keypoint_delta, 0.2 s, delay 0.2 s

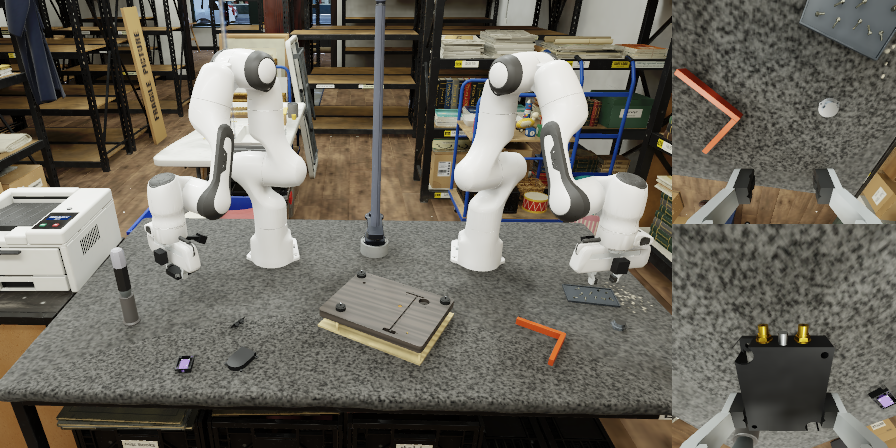R -459 744 1231, 0 100 1, 77 1 -64, 54. L 710 706 1123, 0 100 0, 99 0 17, 48. Camera 879, 0 44 90, 100 0 0

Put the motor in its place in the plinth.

R590497461509500491496498507 L573553515501500502502500495
